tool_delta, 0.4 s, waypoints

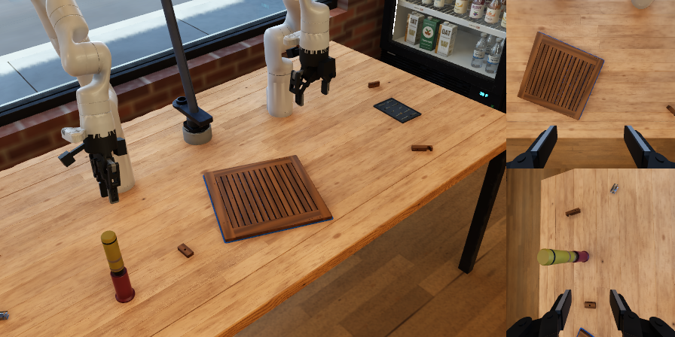R -372 772 942, 4 94 -34, -58 29 76, 53. L 134 701 1239, 0 100 0, 79 0 62, 85. Camera 1770, -2 61 80, 100 4 0

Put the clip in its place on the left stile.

R548516540509504542495
